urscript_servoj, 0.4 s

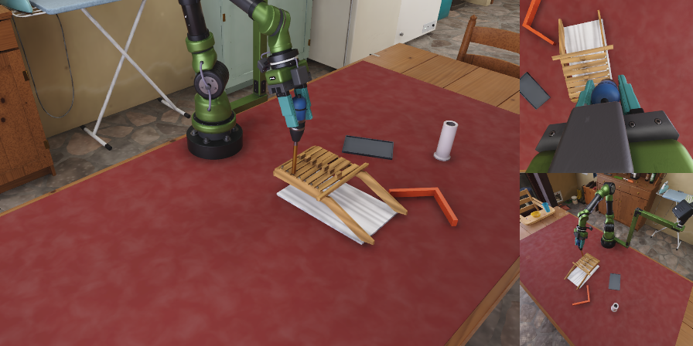R joints -39 -14 -39 121 -27 55 -11, 356 -28 246, 40 0 -91, 4 -100 2, 40. Camera 985 -755 771, -59 56 -58, 69 73 1
servoj([-0.6855, -0.2504, -0.6729, 2.1068, -0.4626, 0.9682, -0.1957])
rq_move(145)

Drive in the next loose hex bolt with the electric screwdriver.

servoj([-0.6865, -0.2521, -0.6756, 2.1100, -0.4566, 0.9626, -0.1965])
rq_move(254)
